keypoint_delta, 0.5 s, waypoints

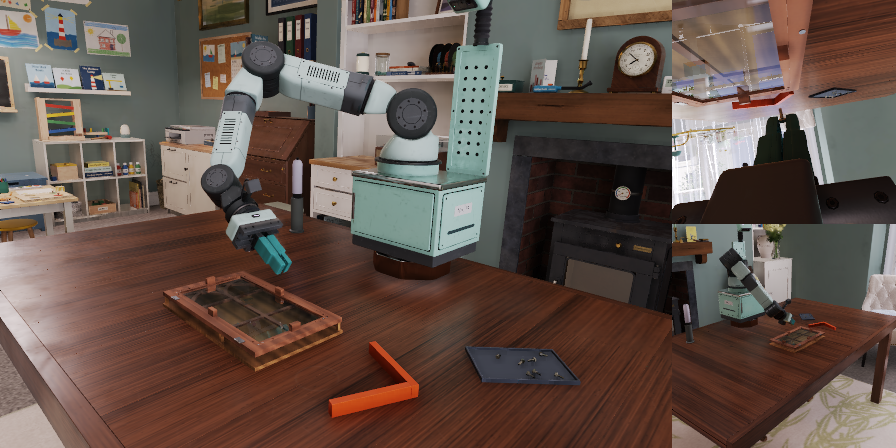R -95 295 841, 61 55 -57, 68 0 73, 6. Camera 395, 1 25 97, 100 -3 0

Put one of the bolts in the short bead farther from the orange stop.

R415527598488455465485454451
